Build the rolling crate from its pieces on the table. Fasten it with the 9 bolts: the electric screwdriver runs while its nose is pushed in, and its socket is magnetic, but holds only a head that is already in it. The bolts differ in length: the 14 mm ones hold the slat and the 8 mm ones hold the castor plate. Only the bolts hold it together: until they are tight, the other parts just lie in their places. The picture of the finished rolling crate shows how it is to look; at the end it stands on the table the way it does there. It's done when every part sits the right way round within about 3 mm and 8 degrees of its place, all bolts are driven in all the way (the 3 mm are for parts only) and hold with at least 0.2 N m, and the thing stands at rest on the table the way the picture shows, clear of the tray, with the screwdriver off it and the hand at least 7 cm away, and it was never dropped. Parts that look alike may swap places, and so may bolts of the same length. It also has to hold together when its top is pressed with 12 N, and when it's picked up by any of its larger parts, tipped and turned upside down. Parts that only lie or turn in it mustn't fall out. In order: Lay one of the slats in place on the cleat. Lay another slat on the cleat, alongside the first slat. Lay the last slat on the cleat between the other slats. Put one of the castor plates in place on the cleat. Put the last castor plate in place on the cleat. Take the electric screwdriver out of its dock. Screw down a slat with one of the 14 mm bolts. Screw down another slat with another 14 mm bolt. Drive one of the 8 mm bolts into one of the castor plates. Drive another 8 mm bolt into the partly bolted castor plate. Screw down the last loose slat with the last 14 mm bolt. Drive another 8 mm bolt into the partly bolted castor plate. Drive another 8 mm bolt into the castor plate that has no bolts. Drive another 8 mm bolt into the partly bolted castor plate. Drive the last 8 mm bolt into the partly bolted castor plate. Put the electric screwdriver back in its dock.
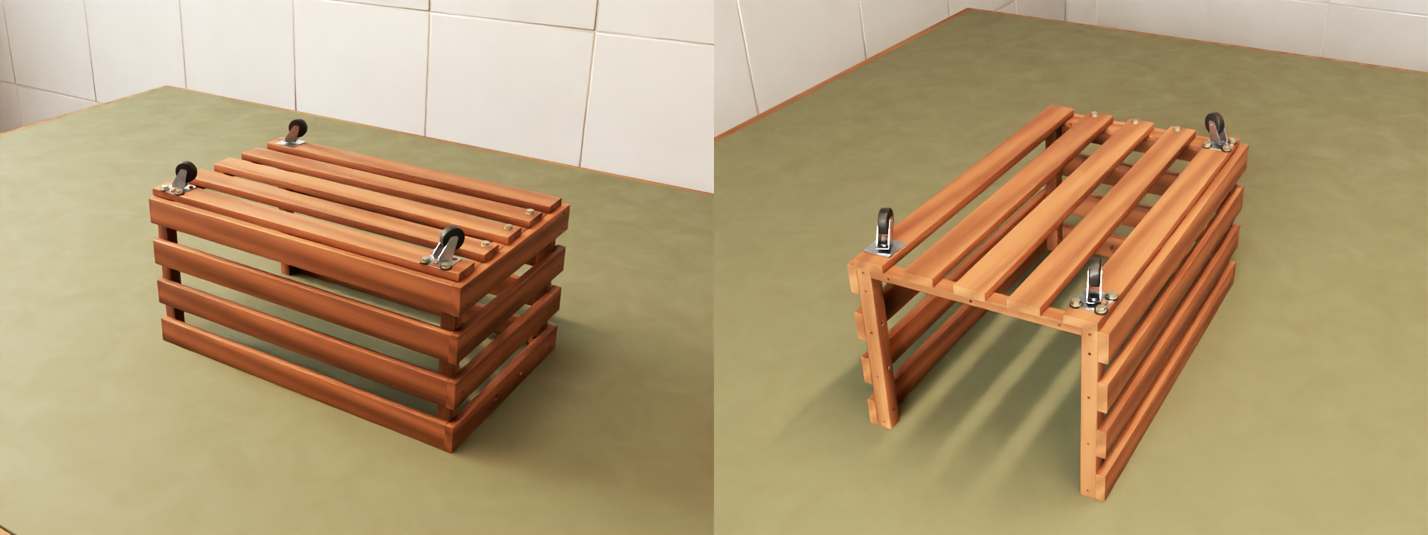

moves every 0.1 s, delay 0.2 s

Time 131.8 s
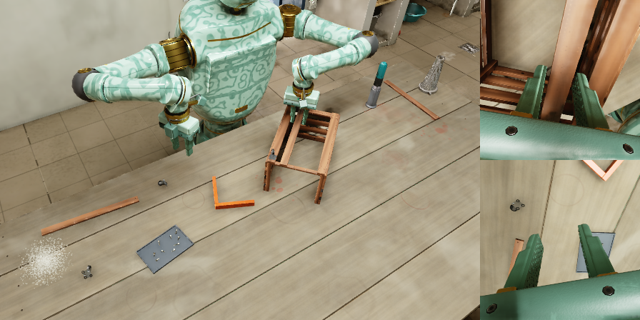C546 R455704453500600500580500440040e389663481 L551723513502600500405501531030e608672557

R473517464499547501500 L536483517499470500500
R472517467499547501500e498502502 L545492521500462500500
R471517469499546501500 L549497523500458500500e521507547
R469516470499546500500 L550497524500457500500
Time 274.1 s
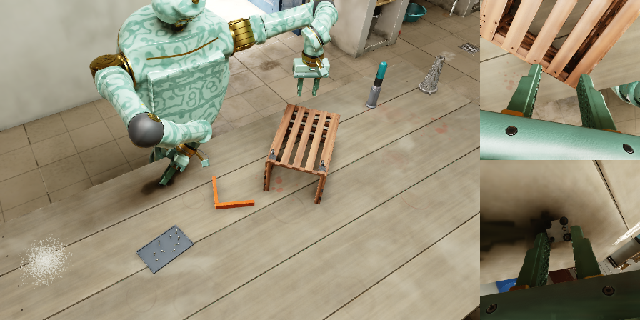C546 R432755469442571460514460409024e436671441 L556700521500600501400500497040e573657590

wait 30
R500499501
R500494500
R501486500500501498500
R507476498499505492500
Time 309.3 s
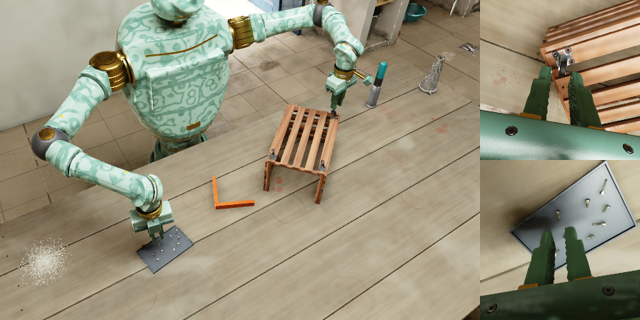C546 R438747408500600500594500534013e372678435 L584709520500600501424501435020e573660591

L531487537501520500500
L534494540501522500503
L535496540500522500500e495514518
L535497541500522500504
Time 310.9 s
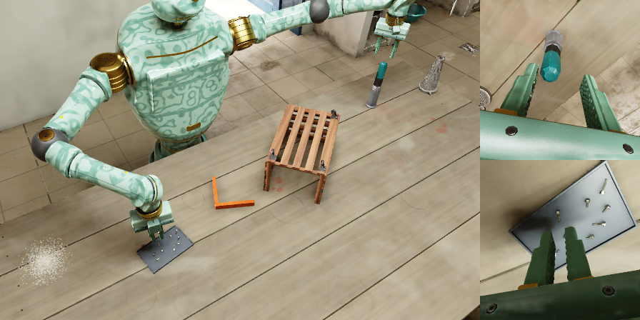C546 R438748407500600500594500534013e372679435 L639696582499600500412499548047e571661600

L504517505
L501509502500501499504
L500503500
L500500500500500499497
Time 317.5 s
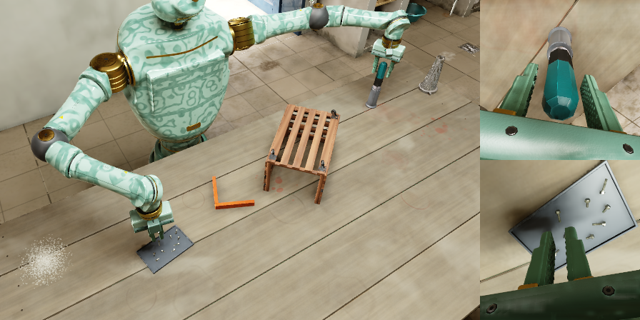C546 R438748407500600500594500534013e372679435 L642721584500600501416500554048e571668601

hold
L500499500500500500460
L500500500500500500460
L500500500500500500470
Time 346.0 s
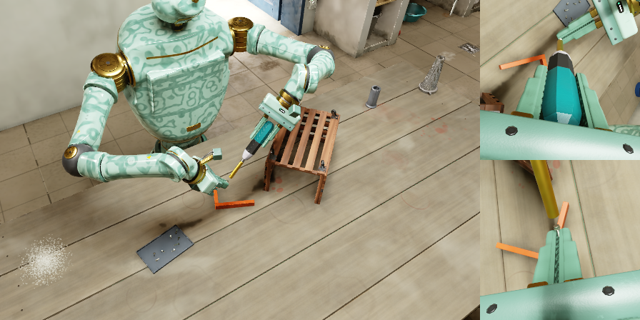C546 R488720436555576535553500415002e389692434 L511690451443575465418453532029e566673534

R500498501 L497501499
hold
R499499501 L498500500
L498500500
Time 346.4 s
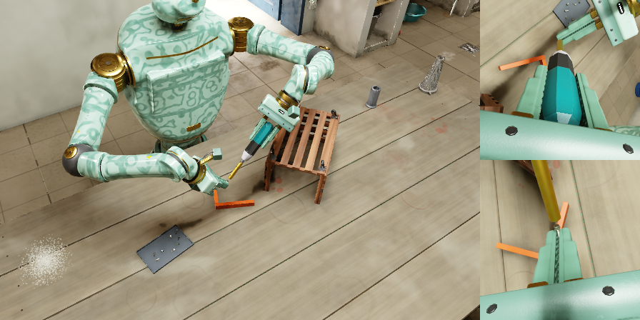C546 R488720436555576535553500415002e389692434 L510691450443575465418453532029e566674534

L499501500
L499500500
L499500500
hold
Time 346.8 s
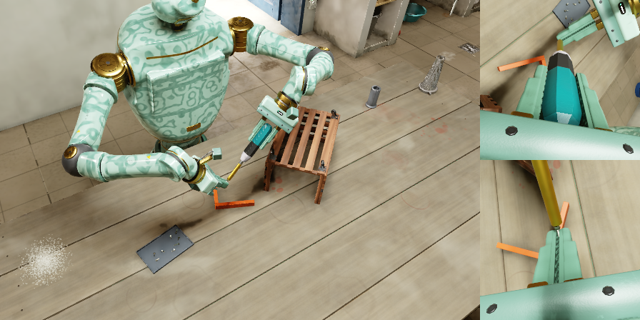C546 R488720436555576535553500415002e389692434 L510692450443575465418453532029e565674533

L499500501
L499500501
hold
hold
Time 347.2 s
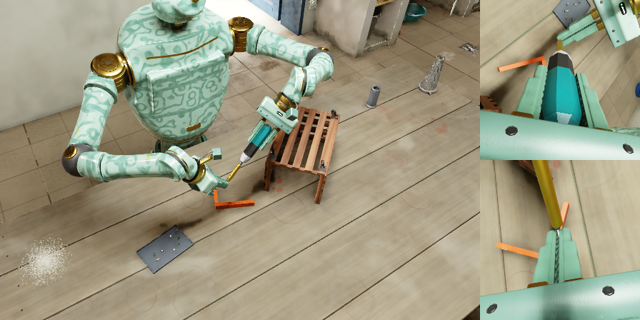C546 R488720436555576535553500415002e389692434 L510692450443575465418453532029e565674533

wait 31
L498499501
L498500501
L497500501
L497501501
hold
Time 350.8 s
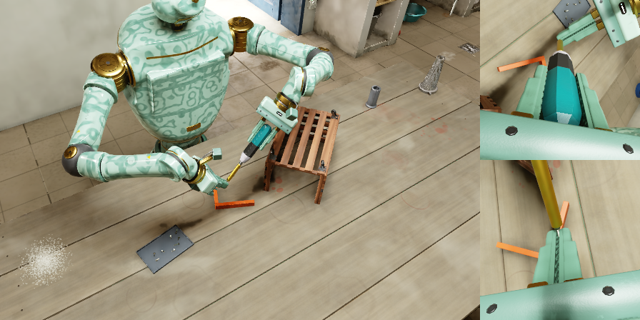C546 R488720436555576535553500415002e389692434 L509692450443575465418453532029e565674533

hold
R501498501
L497502500
L496504499
L496504498
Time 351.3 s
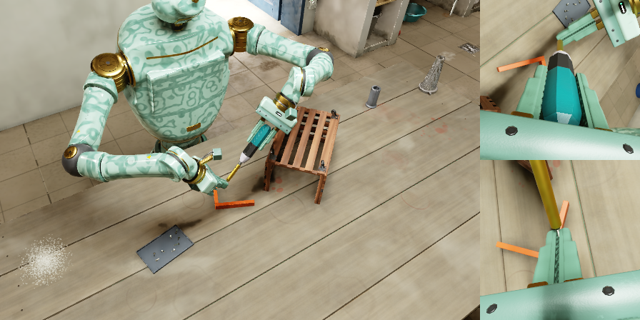C546 R488720436555576535553500415002e389692434 L509692450444575465418453532029e565675533

L496504498
hold
L498501500
L499499501
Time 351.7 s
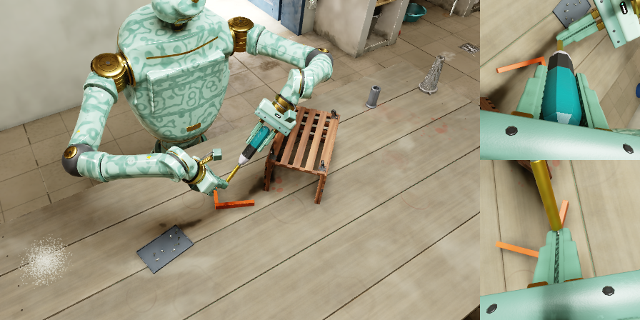C546 R488720436555576534553500415001e389692434 L508693449443575465418453532029e565675533

L500499502
L499499501
hold
hold
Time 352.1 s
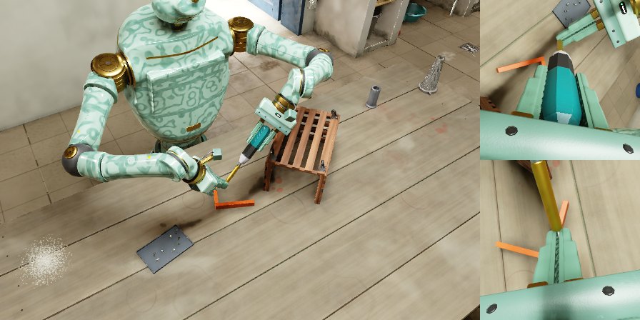C546 R488720436555576534553500415002e389692434 L509693449443574465418453532029e565675533

hold
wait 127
R501499501500500499515
R501499501500500499508
hold
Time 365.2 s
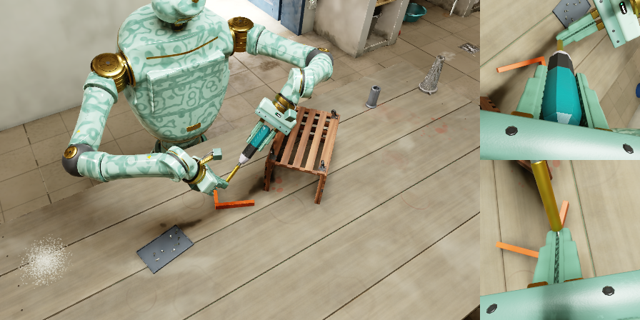C546 R488720436555576535553500415002e389692433 L509693449443575465418453532029e565675533

hold
R499499501
L500499501
R499499500 L501498502
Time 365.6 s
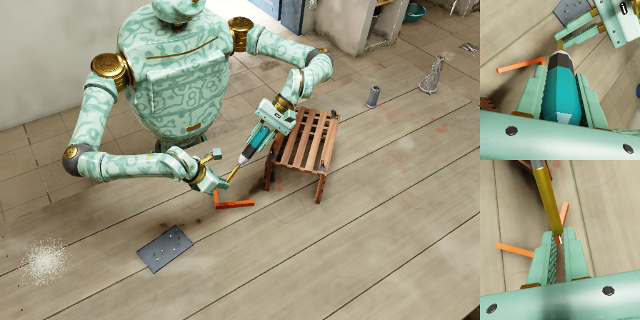C546 R488720436555576535553500415010e389692434 L508693449444575465418453532029e565675533

R496497498 L504494504
R490496494500501501500 L509489509501500499500
R480501488498502505500 L518482518502500497500
R472509482497504511500 L525479528503500494500
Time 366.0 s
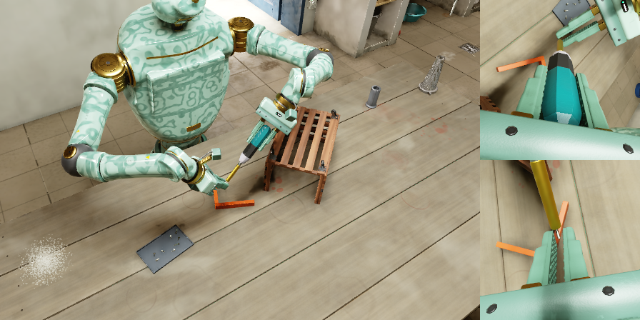C546 R487719435555576535553500415009e388692434 L509692450443575465418453532029e565675533

R467520477495506516500 L531478536505500492500
R465529475493507519500 L533479540506500491500
R464532474492508520505 L534480542507500490500
R463532473491509521500 L534481543507501490500
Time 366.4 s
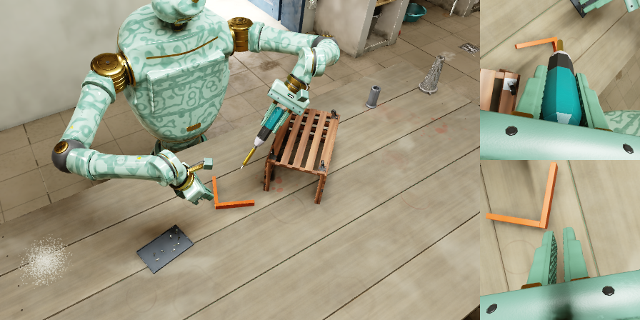C546 R475725427543586527547504412009e383688433 L521684462451582470414459529029e569668541

R463532473491509521500 L535481544507501490500
R463532473490509520500 L536481544506500489500
R466530476490508517500 L537485544506500489500
R470529479491507515500 L537489544507500489500
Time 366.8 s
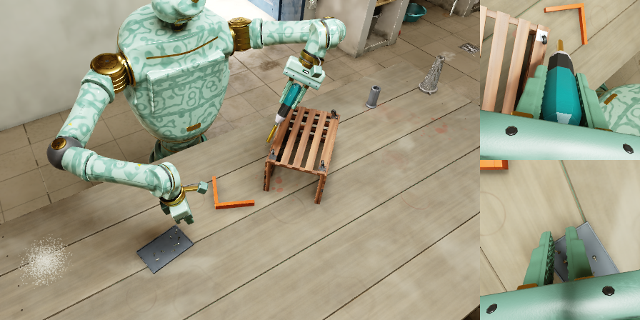C546 R460739416519598512534505406014e381685433 L536677480464591478408470526029e573658554

R480528486494505510503 L537494544507500490500
R490525492497503506500 L537498544507500490500
R496519498498501502494 L537501544507500489500
R499512500 L537502545507500489500
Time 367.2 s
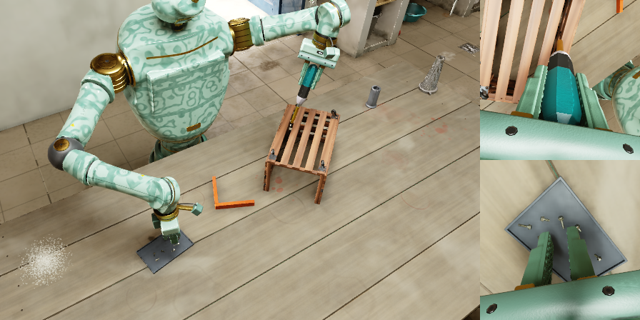C546 R449751408501600501525501403017e381685433 L552673498478597487405482524029e574652569

R500505501 L535503544507500490500
L535506543507500490500
L528512534505500492500
L520516523504500494500
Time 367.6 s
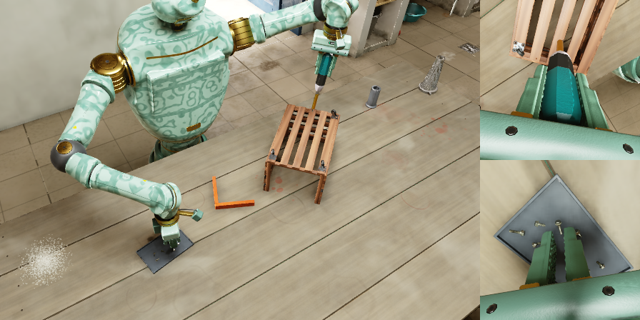C546 R449756408500600500524500403011e382688433 L567675517493600496403494523029e573651583

L510515512
L503511504
L500506501
hold
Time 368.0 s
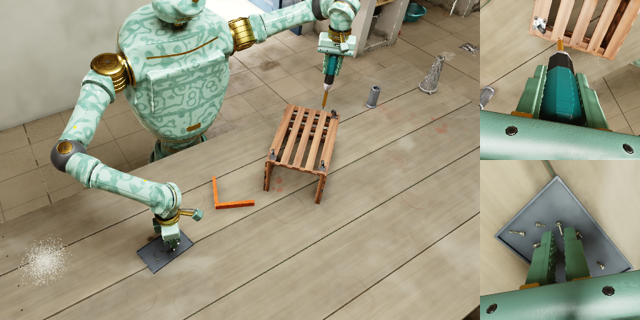C546 R449756408500600500524500403011e382688433 L575681525500600501403500523029e572654591

hold
hold
hold
hold
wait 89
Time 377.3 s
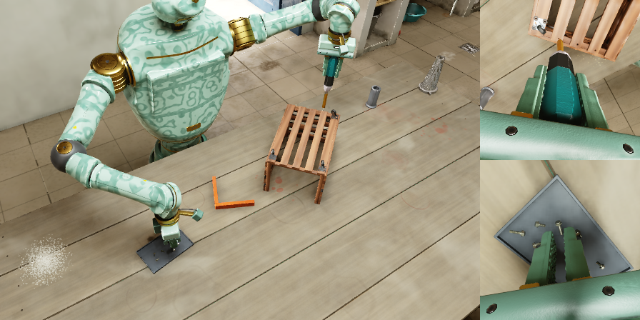C546 R449756408500600500524500403011e382688433 L575683525500600501403500523029e572655592

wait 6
R499500500500500500503
R499502499 L501499500
R500505499500499500495 L502500499
R500506499 L501501499
R500507500 L500501500
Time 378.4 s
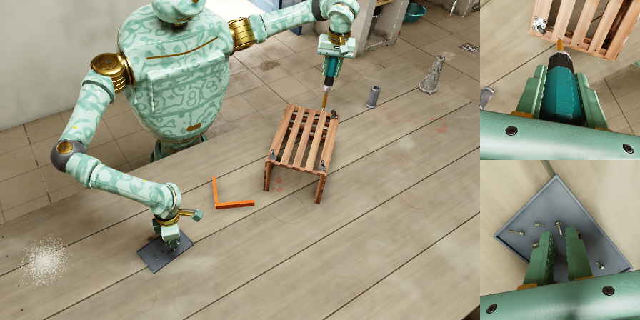C546 R449756407500600500524500403014e382688433 L575683525500600501403500523029e572655592

L500501500
R499501500 L499501501
L500501500
L500501500
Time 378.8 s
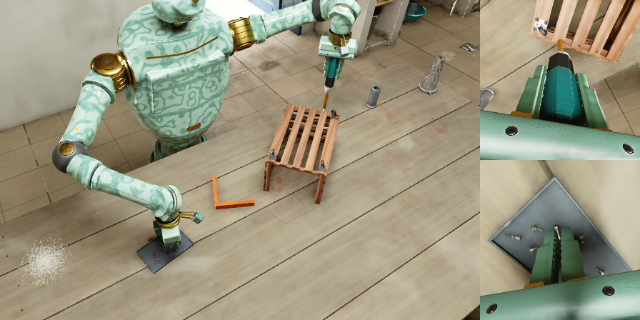C546 R449758407500600500525500403005e383689434 L575684525500600501403500523029e572655592

L500501500
L500502501
L500503500
L500503500
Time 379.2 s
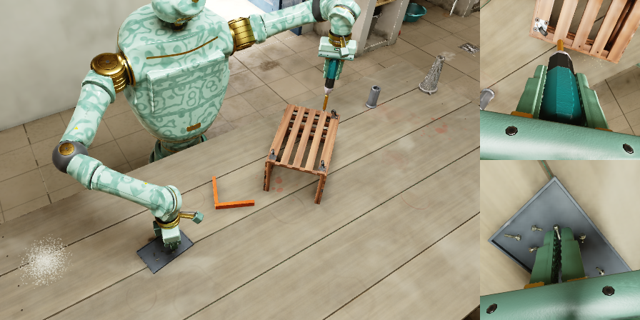C546 R449758407500600500525500403006e383689434 L575684525500600501403500523029e572656592

hold
hold
hold
hold
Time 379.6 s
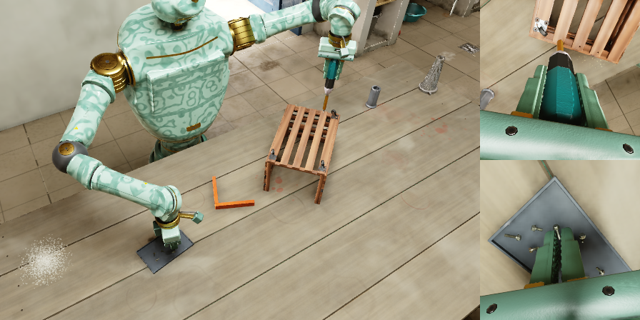C546 R449758407500600500525500403006e383689434 L575685525500600501403500523029e572656592

L499502500
hold
hold
hold
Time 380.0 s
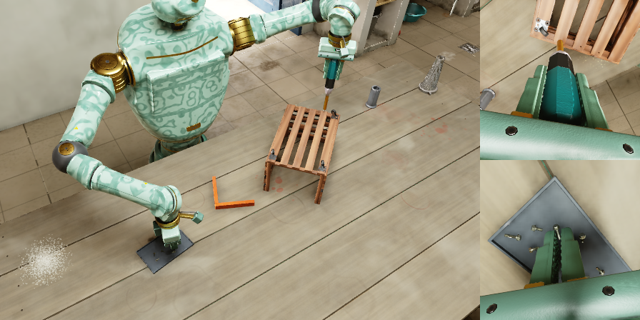C546 R449758407500600500525500403006e383689434 L576685525501600501403500523029e572656592

hold
hold
hold
hold
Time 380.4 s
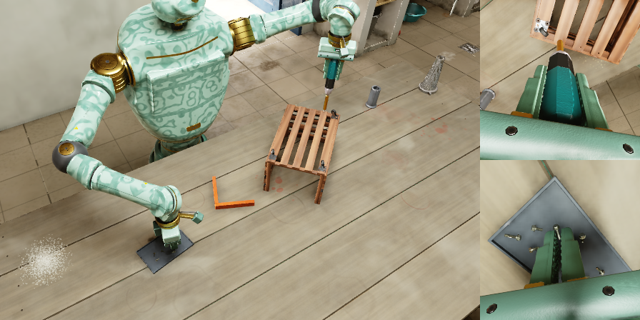C546 R449758407500600500525500403006e383689434 L576685525501600500403501523029e572656592

hold
hold
hold
hold
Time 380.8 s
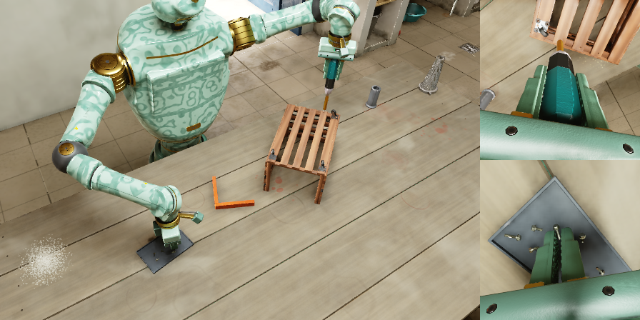C546 R449758407500600500525500403006e383689434 L575685525501600500403500523029e572656592

hold
hold
hold
hold
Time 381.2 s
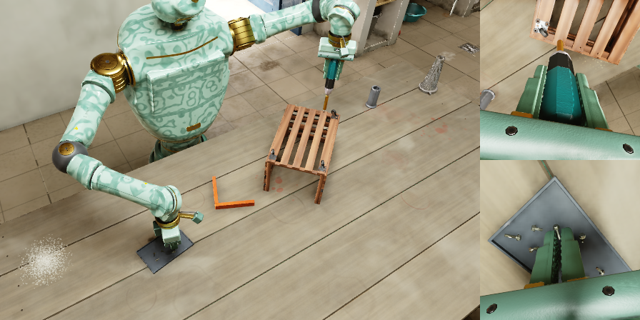C546 R449758407500600500525500403006e383689434 L575685525500600500403500523029e572656592

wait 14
L499501501
L498498501
L498497501
L497497500
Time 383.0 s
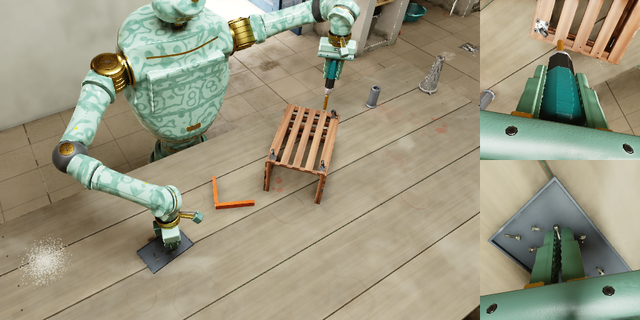C546 R449758407500600500525500403006e383689434 L575684525501600500403501523029e572656592

L498498500
L498500500
L499501501
L500501501
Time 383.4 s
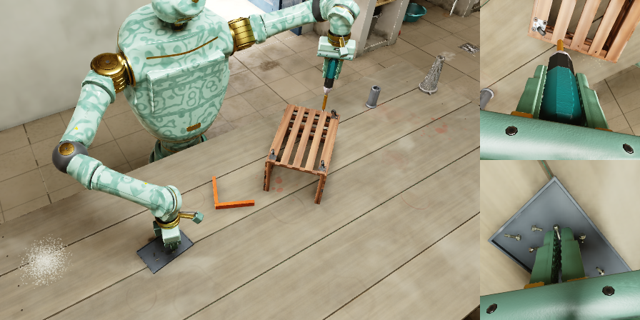C546 R449758407500600500525500403006e383689434 L575684525500600501403500523029e572655592

L500502501
L500503501
L500504500
L500503500
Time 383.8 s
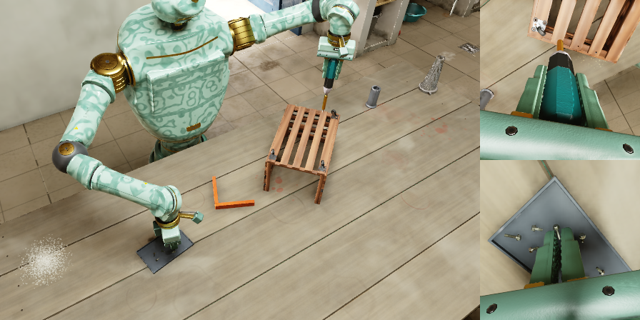C546 R449758407500600500525500403006e383689434 L575685525500600500403500523029e572656592

hold
hold
hold
hold
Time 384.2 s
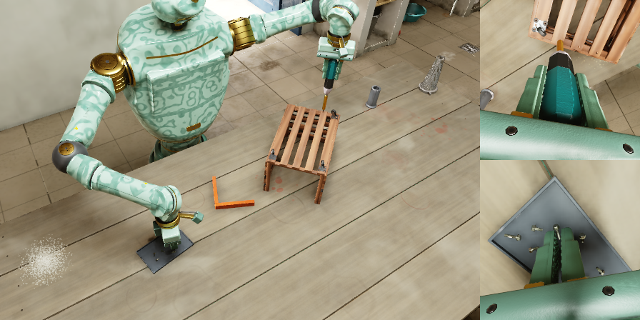C546 R449758407500600500525500403006e383689434 L575685525500600501403500523029e572656592

hold
hold
hold
hold
hold
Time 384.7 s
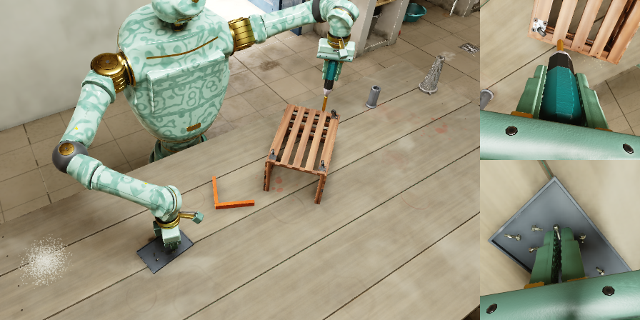C546 R449758407500600500525500403006e383689434 L575686525500600501403500523029e572656592

hold
hold
hold
hold
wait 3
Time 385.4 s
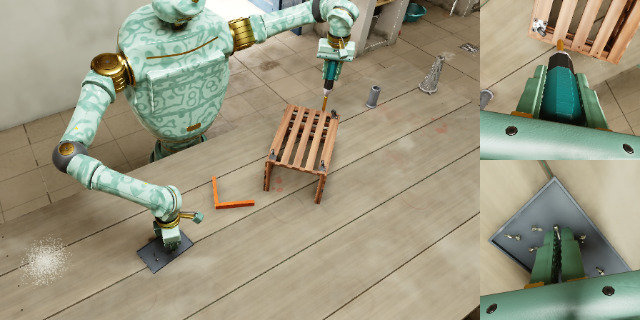C546 R449758407500600500525500403006e383689434 L575686525500600501403500523029e572656592

hold
hold
hold
hold
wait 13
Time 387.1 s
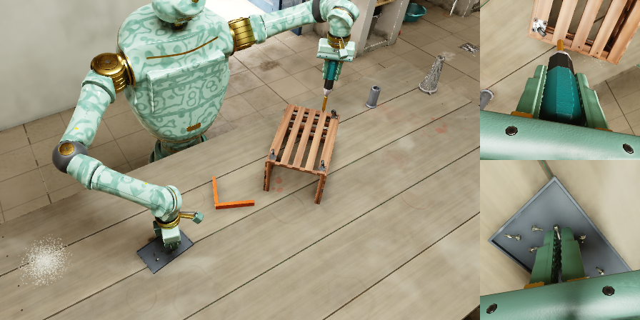C546 R449758407500600500525500403006e383689434 L575686525500600501403500523029e572656592

hold
hold
hold
hold
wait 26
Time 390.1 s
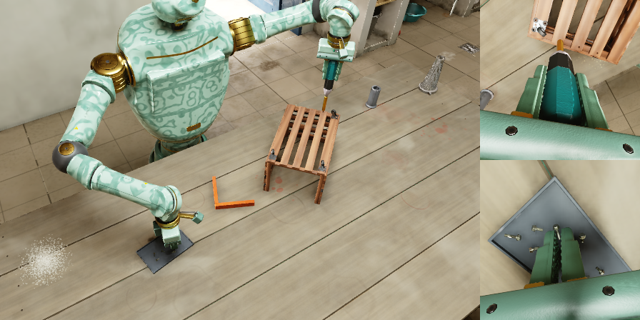C546 R449758407500600500525500403006e383689434 L575686525500600501403500523029e572656592

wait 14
R499501501
R499500501
L499500501
R499500501500500500495 L499502501
L499503500
L499503500
